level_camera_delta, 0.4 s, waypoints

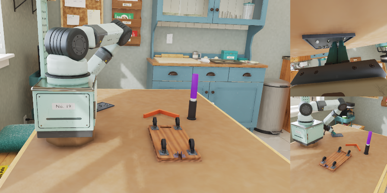R -274 431 1392, 17 62 76, -98 1 21, 6. Camera 453, 1 26 97, 100 -4 0

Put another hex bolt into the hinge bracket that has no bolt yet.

R541351500494512490494
